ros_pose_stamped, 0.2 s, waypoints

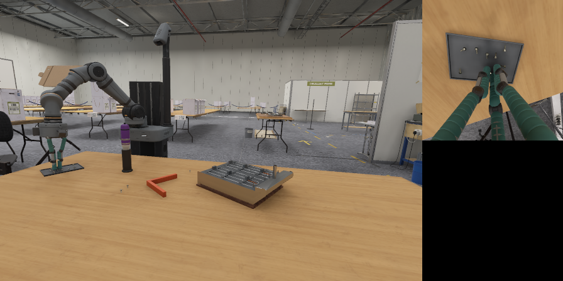R 570 -106 778, 7 1 -100, 94 33 7, 10. Base. Camera 1300 749 1086, -96 -18 -19, -19 98 2
pose: {position: {x: 0.5703, y: -0.1056, z: 0.7778}, orientation: {x: 0.578, y: 0.816, z: 0.023, w: 0.026}}
gripper: {position: 0.0097}
base: {forward: 0.0000, left: 0.0000, turn_left: 0.000}

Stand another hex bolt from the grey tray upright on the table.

pose: {position: {x: 0.5698, y: -0.1053, z: 0.7778}, orientation: {x: 0.578, y: 0.816, z: 0.024, w: 0.026}}
gripper: {position: 0.0088}
base: {forward: 0.0000, left: -0.0009, turn_left: 0.000}
